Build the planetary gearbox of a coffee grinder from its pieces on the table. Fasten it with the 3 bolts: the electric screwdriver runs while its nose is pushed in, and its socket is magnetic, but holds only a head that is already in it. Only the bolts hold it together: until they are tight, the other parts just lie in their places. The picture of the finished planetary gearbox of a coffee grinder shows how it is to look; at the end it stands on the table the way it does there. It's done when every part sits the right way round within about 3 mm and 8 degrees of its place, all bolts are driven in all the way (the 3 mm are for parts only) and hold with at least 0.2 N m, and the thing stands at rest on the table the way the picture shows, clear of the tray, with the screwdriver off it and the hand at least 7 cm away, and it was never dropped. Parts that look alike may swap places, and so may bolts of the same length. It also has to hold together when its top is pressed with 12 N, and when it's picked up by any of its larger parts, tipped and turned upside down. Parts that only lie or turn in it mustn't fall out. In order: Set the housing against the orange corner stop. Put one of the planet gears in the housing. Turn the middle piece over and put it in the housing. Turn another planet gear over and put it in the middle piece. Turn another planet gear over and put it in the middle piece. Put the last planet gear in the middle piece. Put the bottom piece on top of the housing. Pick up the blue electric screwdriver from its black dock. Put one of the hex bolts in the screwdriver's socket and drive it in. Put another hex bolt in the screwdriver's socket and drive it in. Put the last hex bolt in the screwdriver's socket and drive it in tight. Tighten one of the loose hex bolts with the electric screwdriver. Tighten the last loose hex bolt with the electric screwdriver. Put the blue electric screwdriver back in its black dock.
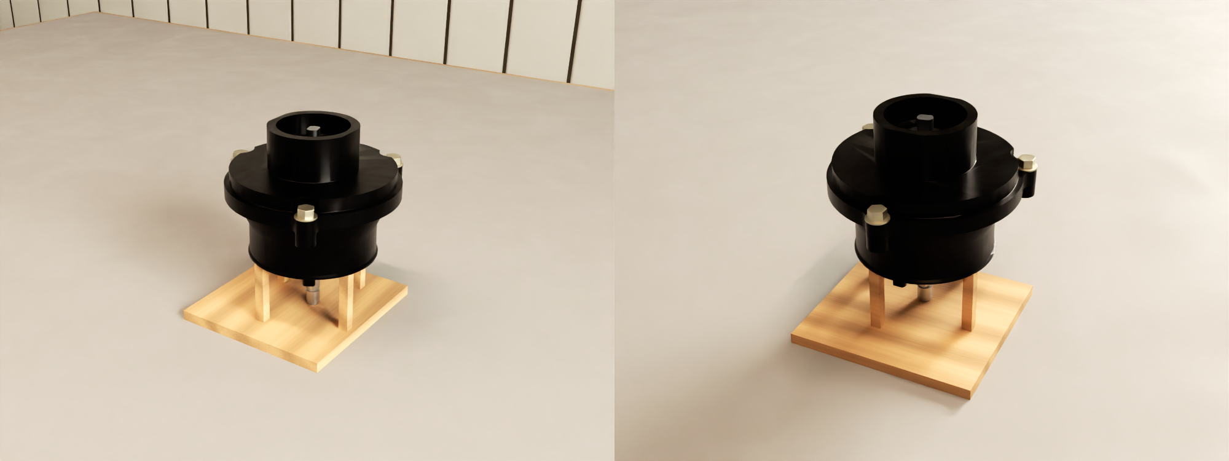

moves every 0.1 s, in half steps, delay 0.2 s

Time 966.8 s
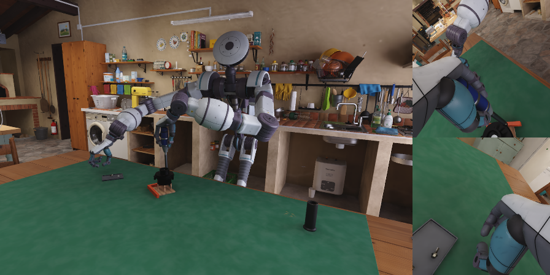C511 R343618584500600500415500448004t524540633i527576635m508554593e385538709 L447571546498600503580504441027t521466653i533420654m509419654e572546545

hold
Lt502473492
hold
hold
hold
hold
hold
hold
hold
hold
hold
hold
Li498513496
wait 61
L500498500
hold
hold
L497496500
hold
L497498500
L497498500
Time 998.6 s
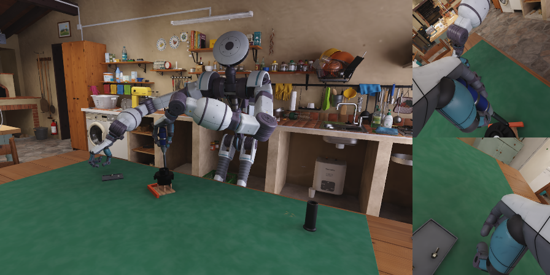C511 R343618584500600501415500448004t524540633i527576635m508554593e385538709 L445571546498600503580504441027t521467653i533420654m509419654e570545545

hold
hold
hold
hold
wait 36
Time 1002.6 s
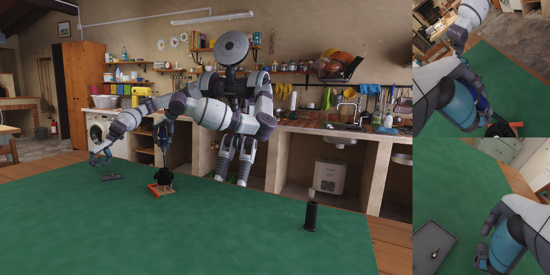C511 R343618584500600501415500448004t524540633i527576635m508554593e385538709 L445571546498600503580504441027t521467653i533420654m509419654e570545545

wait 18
Li499513496
hold
hold
hold
hold
Li497512496
hold
hold
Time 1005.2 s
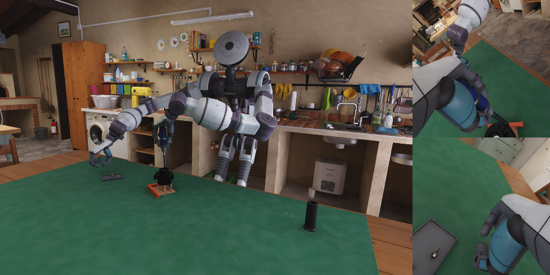C511 R343618584500600501415500448004t524540633i527576635m508554593e385538709 L445571546498600503580504441026t521467653i535421654m509419654e570545545

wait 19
Lt503473492
hold
hold
hold
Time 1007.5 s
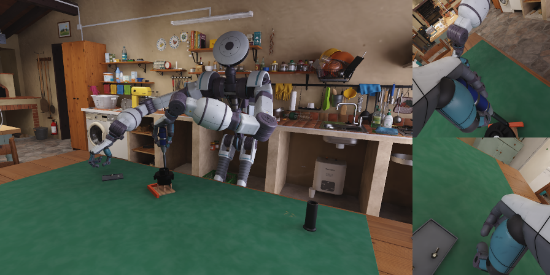C511 R343618584500600501415500448004t524540633i527576635m508554593e385538709 L445571546498600503580504441027t521467653i534420654m509419654e570545545

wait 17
Lt502473492
hold
hold
hold
hold
hold
hold
Lm499515494
hold
hold
hold
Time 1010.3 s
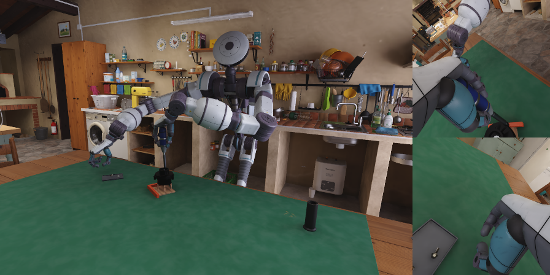C511 R343618584500600501415500448004t524540633i527576635m508554593e385538709 L445571546498600503580504441026t521467653i534420654m509419654e570545545

hold
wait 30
Li498513496
Lt501473492
hold
